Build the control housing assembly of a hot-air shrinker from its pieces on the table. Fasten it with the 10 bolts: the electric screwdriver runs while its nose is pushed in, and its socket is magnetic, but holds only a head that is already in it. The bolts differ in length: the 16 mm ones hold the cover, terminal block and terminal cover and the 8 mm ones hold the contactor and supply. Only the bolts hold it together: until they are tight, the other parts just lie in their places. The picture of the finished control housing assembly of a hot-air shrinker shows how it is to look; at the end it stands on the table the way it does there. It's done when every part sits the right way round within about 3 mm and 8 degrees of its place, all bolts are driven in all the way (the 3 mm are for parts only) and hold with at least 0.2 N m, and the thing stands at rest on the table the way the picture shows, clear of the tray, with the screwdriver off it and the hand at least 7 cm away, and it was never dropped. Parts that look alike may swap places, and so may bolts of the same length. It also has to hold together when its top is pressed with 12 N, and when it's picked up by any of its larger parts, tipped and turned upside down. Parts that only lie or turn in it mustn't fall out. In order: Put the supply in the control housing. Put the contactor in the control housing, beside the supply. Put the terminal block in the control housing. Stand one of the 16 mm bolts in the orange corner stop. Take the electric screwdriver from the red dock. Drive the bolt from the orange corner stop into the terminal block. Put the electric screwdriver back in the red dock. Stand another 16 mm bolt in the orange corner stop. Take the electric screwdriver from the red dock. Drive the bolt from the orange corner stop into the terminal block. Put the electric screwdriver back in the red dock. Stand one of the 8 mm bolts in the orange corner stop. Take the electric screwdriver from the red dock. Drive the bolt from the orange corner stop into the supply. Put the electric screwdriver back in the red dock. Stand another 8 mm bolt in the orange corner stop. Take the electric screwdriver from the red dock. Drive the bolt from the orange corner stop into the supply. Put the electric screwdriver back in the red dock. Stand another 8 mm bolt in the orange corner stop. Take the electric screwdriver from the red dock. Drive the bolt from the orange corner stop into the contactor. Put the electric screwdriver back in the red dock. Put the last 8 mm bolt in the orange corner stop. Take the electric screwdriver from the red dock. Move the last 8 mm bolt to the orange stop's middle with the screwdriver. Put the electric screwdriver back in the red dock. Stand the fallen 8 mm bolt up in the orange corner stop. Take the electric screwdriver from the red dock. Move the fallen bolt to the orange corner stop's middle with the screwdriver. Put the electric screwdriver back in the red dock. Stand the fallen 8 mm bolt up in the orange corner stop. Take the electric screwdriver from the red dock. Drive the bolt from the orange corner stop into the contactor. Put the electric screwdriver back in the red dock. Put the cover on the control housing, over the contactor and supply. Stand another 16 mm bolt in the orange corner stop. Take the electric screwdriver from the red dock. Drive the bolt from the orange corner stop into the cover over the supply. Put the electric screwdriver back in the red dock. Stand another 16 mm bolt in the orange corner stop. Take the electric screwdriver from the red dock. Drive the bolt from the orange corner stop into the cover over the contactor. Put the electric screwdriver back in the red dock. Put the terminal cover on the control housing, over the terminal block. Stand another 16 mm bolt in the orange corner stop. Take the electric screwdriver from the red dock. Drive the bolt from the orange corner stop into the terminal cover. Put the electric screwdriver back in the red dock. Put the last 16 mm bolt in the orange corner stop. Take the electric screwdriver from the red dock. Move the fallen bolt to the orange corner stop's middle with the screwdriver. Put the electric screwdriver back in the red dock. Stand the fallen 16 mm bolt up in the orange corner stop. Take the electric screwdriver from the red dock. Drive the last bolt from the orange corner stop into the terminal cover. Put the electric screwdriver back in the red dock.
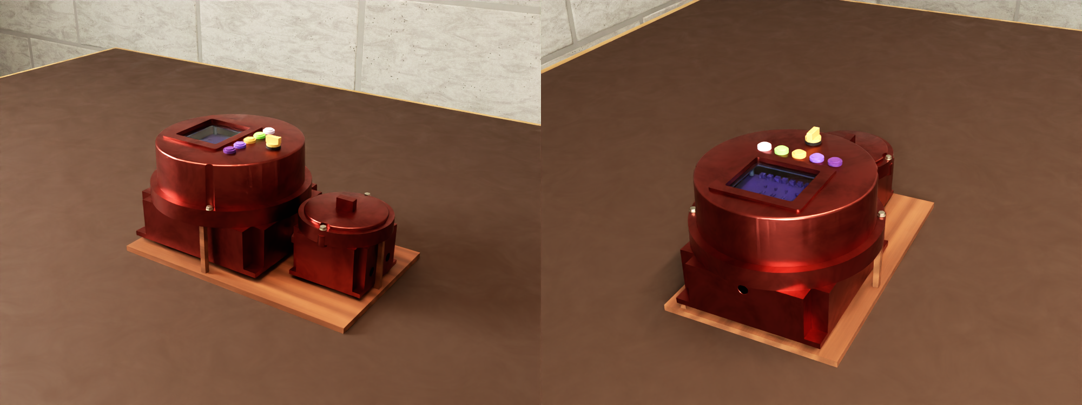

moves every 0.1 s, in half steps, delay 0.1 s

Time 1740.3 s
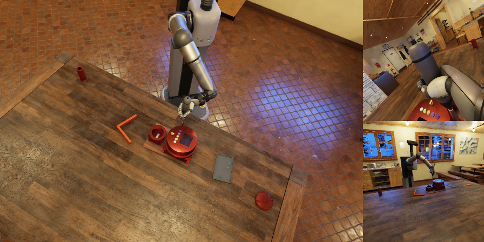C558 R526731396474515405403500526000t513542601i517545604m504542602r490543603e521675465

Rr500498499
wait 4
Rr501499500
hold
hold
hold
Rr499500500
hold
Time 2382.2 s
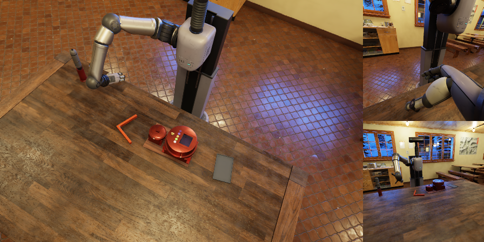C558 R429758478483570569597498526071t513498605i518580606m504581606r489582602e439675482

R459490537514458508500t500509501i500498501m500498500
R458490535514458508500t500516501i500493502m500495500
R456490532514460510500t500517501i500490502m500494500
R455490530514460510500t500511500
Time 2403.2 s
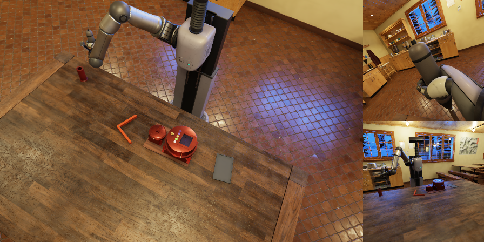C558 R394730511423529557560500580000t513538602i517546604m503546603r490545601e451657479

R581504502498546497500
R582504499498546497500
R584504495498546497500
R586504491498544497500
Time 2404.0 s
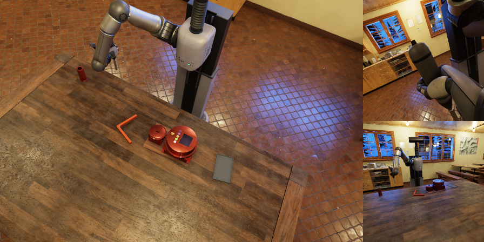C558 R424732510465533588593499537000t513538602i517546604m503546603r490545601e450658480

R579502465496546498500e493502511
R580504462496544498500
R580506458496544498500
R578506454496546498500
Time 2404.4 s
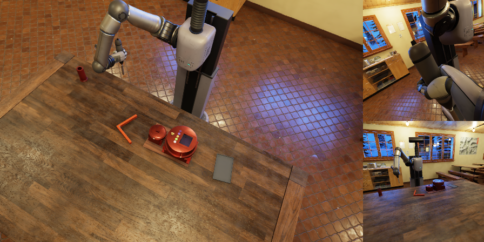C558 R437733504487534593599498514000t513538602i517546604m503546603r490545601e449658481

R574506449497546499500
R571506444497546499500
R568506439496546500500
R564504437496546500500
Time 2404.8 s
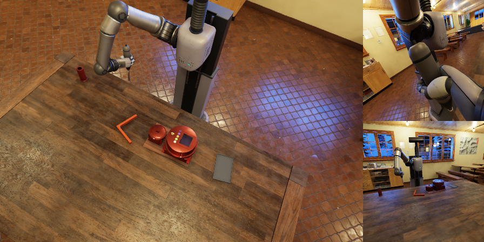C558 R452735494516536592599498483000t513538602i517546604m503546603r490545601e448659481

R561504432496546500500
R557502429496546500500t504505498
R551502426496546500500
R546502427496546500500
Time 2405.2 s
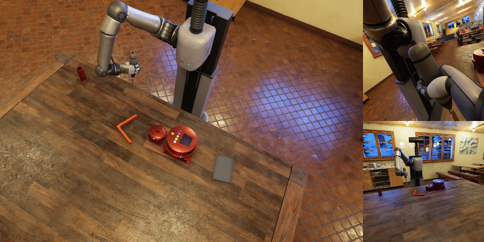C558 R463736481541538583590497457000t513539602i517546604m503546603r490545601e447659482

R541504425496544500500t503505499
R537506423497544502500
R534506422497546502500
R531504422497546502500
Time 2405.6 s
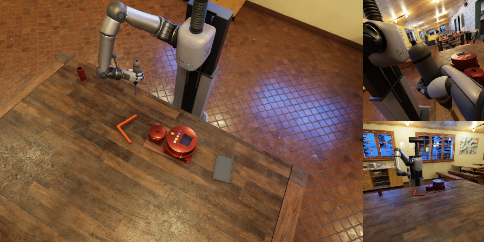C558 R470737467561539569576496435000t513538602i517546604m503546603r490545601e446660482

R527504422495546503500e498500504
R521502421495546503500
R516504419496546505500
R509504419498546504500
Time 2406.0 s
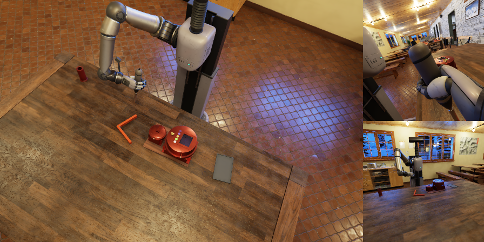C558 R474738452577541549555495417000t513538602i517546604m503546603r490545601e446661483

R505504417498546504500
R502504416498546504500
R496504418498546504500
R491504421498546504500e496504505
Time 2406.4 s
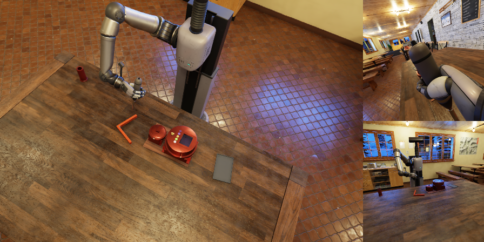C558 R475739437587543526531495405000t513538602i517546604m503546603r490545601e445662484

R486502424496546505500
R482504426497546507500
R479504428499546506500
R476506430499546506500
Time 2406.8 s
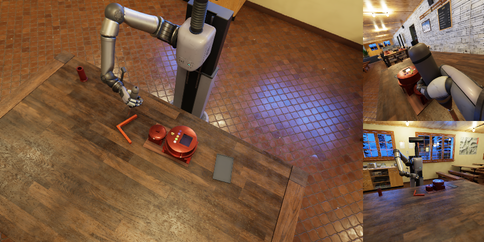C558 R472740422590545501504494400000t513538602i517546604m503546603r490545601e444664485

R472506435499544506500
R469506442499542506500
R472512451500536504500e490516504
R479520466499528503500t503506498
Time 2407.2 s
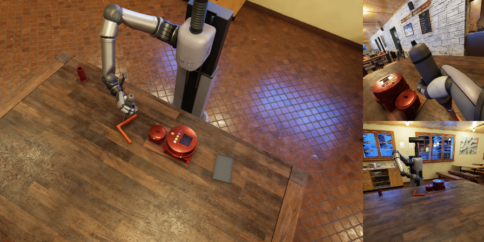C558 R466742410586546478478494403000t513538602i517546604m503546603r490545601e441666486

R490530480
R496530490
R501522497
hold
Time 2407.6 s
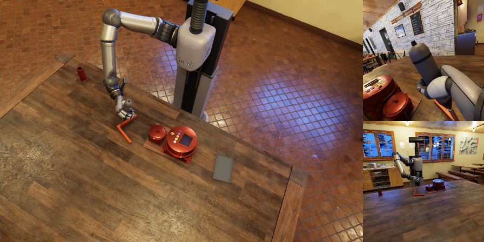C558 R464748406583546470469494405000t513538602i517546604m503546603r490545601e439671485

hold
hold
R501496502500500504500
hold
hold
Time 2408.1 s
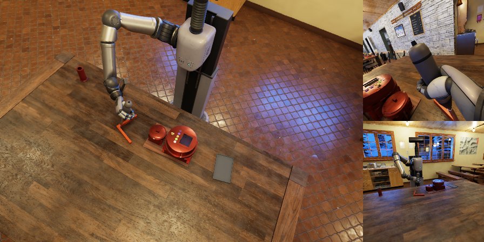C558 R464748406583547470469493405000t513538602i517546604m503546603r490545601e439672485

hold
hold
hold
Ri500494498
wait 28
Ri500493497
hold
R503500501
R500510500503502501500
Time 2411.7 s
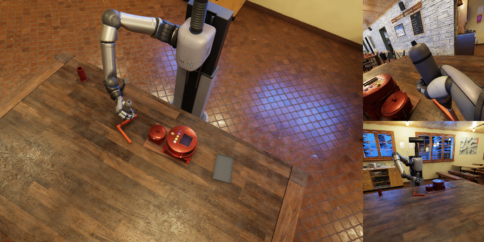C558 R464748406583548470469493405000t513539602i518546604m503546603r490545601e439672485

R494520499
R493526500
R491524501
hold
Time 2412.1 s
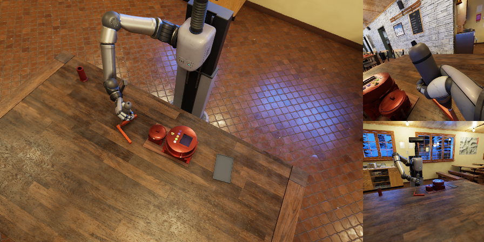C558 R463752406583548470469494405000t513539602i518546604m503546603r490545601e439674484

hold
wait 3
Rt504506498
hold
hold
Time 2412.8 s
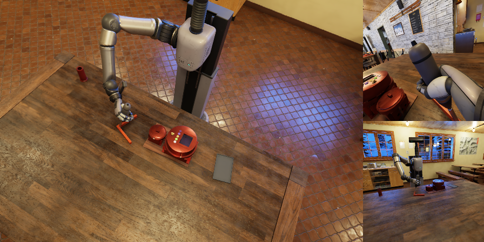C558 R462754406583548470469494405000t513538602i518546604m503546603r490545601e438676483

Rt503506498
hold
hold
Ri499494498
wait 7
R501498502
R499500503
R499502503
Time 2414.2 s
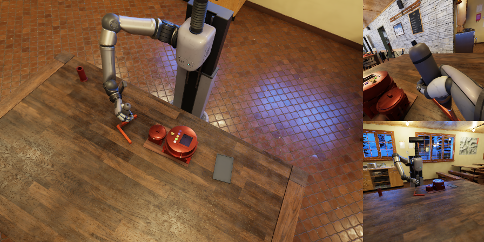C558 R462754406583548470469494405000t513538602i517546604m503546603r490545601e438676483

R502502503
R502502503
R503502501
R503502501
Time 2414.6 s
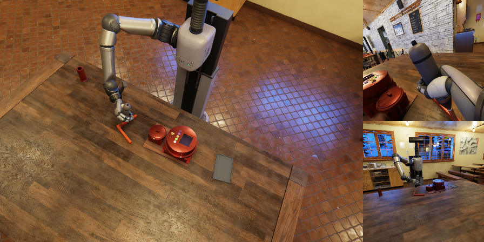C558 R462755407583548470469494405000t514538602i517546604m503546603r490545601e438676483

R503502501
R501496502
hold
hold
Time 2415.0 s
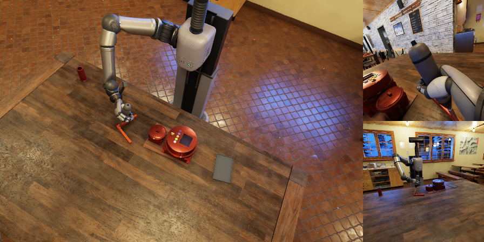C558 R462755407582548470469494405000t514538602i517546604m503546603r490545601e438677483

hold
hold
hold
hold
Rt502506498
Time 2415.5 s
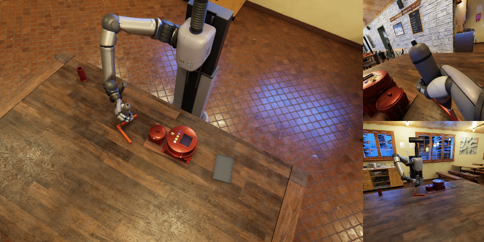C558 R462755407582548470469494405000t514538602i517546604m503546603r490545601e438677483

R503498501
R502498499
R494496499499506498500
R486492497496514493500
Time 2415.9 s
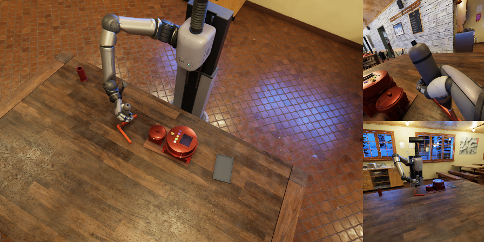C558 R462755406582548470468494405000t513538602i517546604m503546603r490545601e438677483

R479490497494524487500
R474488495493530481500
R471488495492534479500
R471488495491536477500
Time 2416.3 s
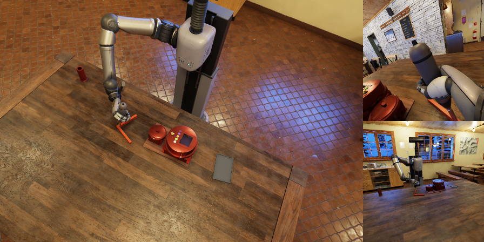C558 R458753405581539456454494411000t513538602i517546604m503546603r490545601e436679487

R470488497494536478500
R470490497496534479500
R476492499497528483500
R482494497499522487500
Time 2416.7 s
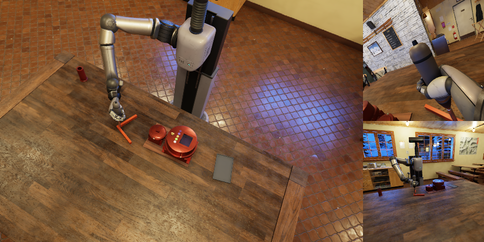C558 R452751404574526438436499423000t513538602i517546604m503546603r490545601e433684494

R491494496500514493500
hold
R502496499500502500500
hold
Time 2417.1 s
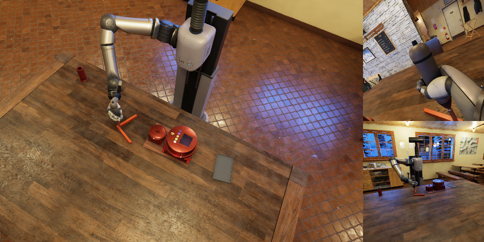C558 R449751403570522432430502429000t513538602i517546604m503546603r490545601e432686496

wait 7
R503492501
R504486502
R504478502
R506472501
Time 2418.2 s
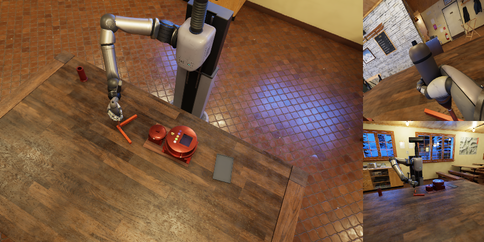C558 R449750403570521432430502429000t513539602i517546604m503546603r490545601e432685496

R504466500t503505498
R507466500
R506476501
Ri500493497
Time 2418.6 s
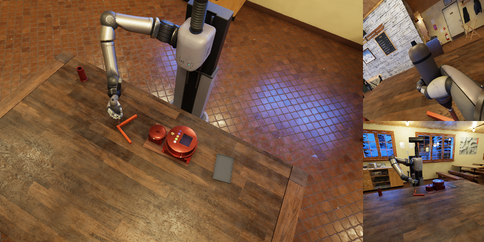C558 R450745403570522432430502429000t513539602i517546604m503546603r490545601e432683499

R503494501
hold
hold
hold
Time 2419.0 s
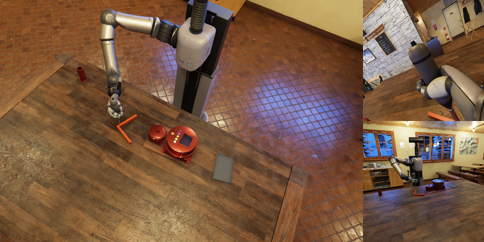C558 R450744403570522432430502429000t513538602i518546604m503546603r490545601e432682500

hold
hold
hold
Rt503506498
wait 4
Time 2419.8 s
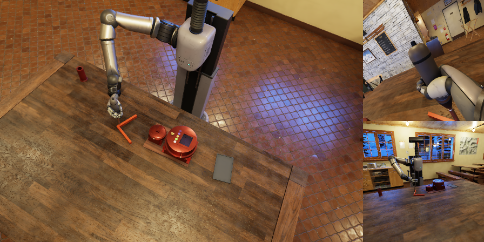C558 R450744403570522432430502429000t513538602i518546604m503546603r490545601e432682500

hold
hold
hold
hold
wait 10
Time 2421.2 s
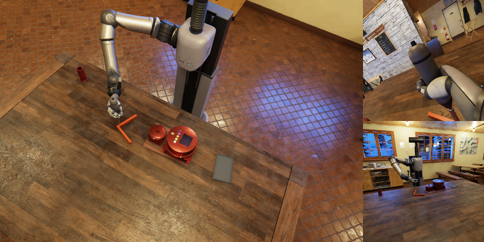C558 R450744403570522432430502429000t513538602i518546604m503546603r490545601e432682500

hold
hold
hold
hold
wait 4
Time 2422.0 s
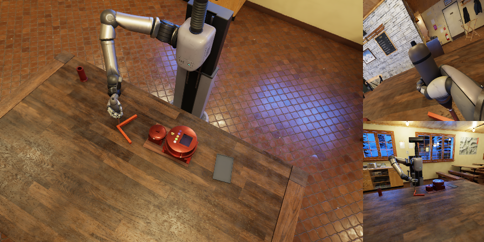C558 R450744403570522432430502429000t513538602i518546604m503546603r490545601e432682500

Rt504506498
hold
hold
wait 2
Rt503506498
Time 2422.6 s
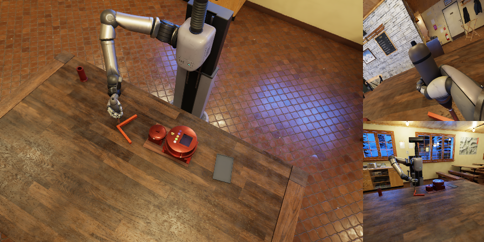C558 R450744403570522432430502429000t514538602i518546604m503546603r490545601e432682500

hold
hold
hold
hold
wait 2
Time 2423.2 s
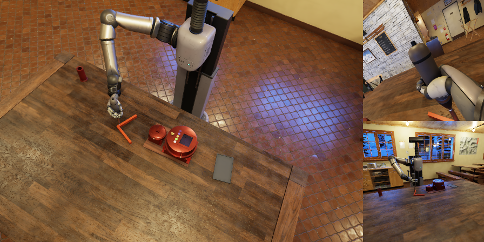C558 R450744403570522432430502429000t513538602i518546604m503546603r490545601e432682500

hold
hold
hold
hold
hold
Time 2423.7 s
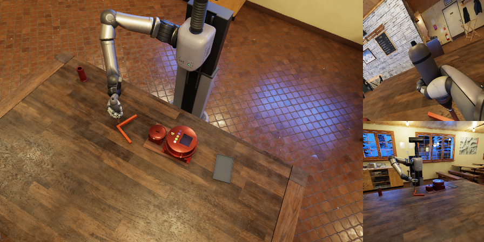C558 R450744403570522432430502429000t513538602i518546604m503546603r490545601e432682500

hold
hold
hold
hold
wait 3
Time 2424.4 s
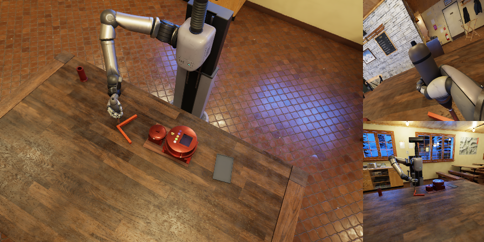C558 R450744403570522432430502429000t513538602i518546604m503546603r490545601e432682500

hold
hold
hold
hold
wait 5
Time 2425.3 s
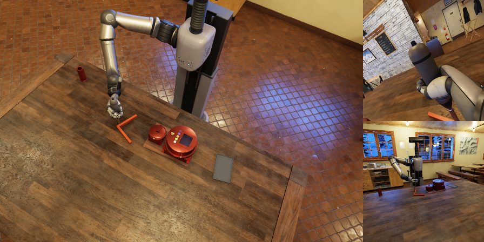C558 R450744403570522432430502429000t513538602i518546604m503546603r490545601e432682500

hold
hold
hold
hold
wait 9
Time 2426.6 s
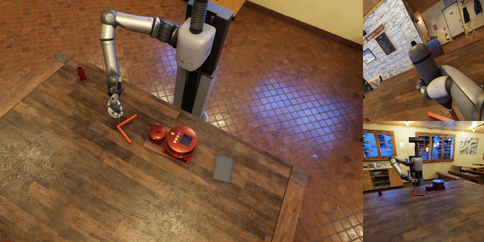C558 R450744403570522432430502429000t513538602i518546604m503546603r490545601e432682500

hold
hold
hold
hold
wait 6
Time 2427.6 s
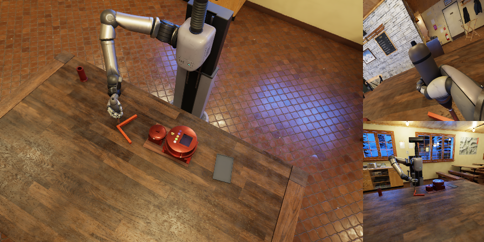C558 R450744403570522432430502429000t513538602i518546604m503546603r490545601e432682500

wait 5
Ri499494498
hold
hold
hold
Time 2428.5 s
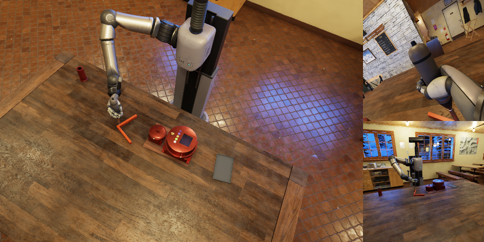C558 R450744403570522432430502429000t514538602i517546604m503546603r490545601e432682500

hold
hold
hold
hold
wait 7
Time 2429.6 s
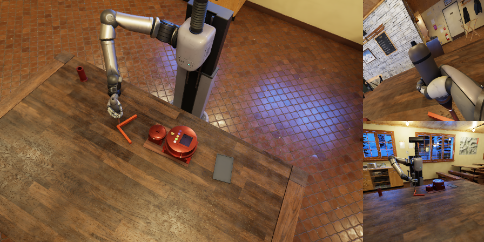C558 R450744403570522432430502429000t514538602i517546604m503546603r490545601e432682500

hold
hold
hold
hold
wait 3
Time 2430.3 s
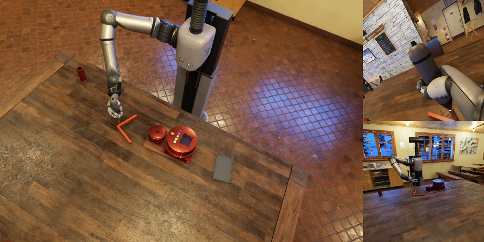C558 R450744403570522432430502429000t514538602i517546604m503546603r490545601e432682500

hold
Rt502505498
hold
hold
hold
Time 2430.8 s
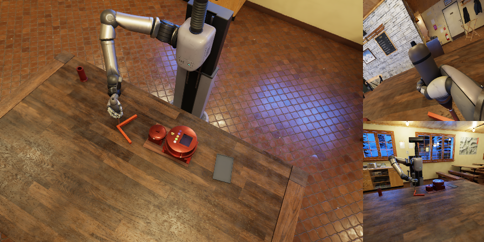C558 R450744403570522432430502429000t513538602i517546604m503546603r490545601e432682500

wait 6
Ri500493497
hold
hold
R503496501
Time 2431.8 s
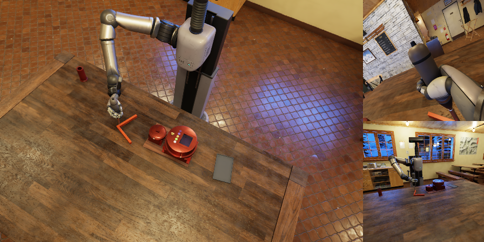C558 R450744403570522432430502429000t513538602i517546604m503546603r490545601e432682500

R510492501499496503500
R521484503499490503500
R536476508499482506500
R548470513499476506500
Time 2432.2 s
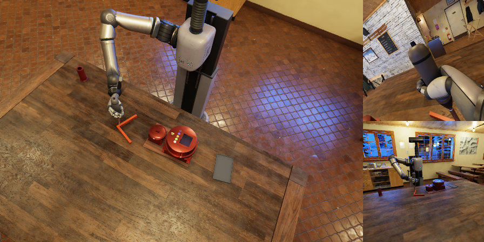C558 R452742404572522434432500426000t513538602i517546604m503546603r490545601e433682500

R563464518497468507500
R572462521497464507500e511466495
R578462523495460508500
R579466521495460508500
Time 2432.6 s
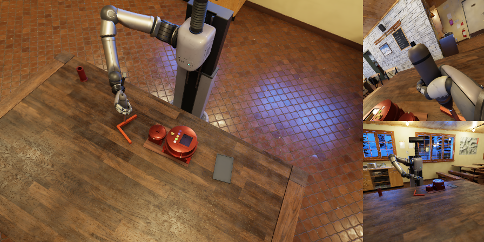C558 R463737407583523449448497415000t513538602i517546604m503546603r490545601e434678501

R581470520495458508500
R579472521495458508500
R578474520495458508500
R580474519495460508500
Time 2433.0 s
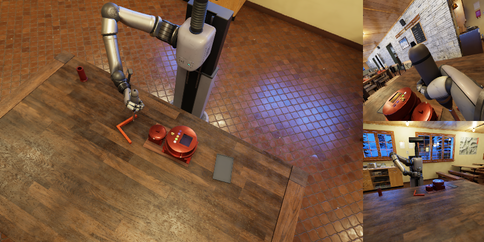C558 R478732411592526470471492404000t513538602i517546604m503546603r490545601e436672497

R582474518495460508500e527468460
R583476519496460509500
R583480519496460509500
R581484520495458508500
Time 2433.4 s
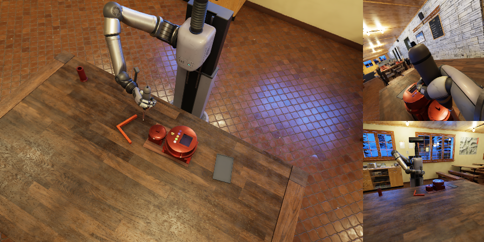C558 R492728415595530493496489401000t513538602i517546604m503546603r490545601e440666490

R581488520495458508500
R580492519495460508500
R579496517495462508500
R571500515495466508500e534492448
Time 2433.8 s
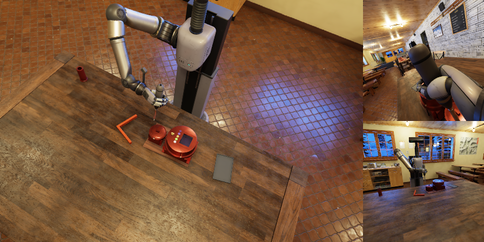C558 R506726419593534516522486403000t513538602i517546604m503546603r490545601e445663482

R552514508496474505500
R532530502498484504500
R511538495t503506498
R501534494
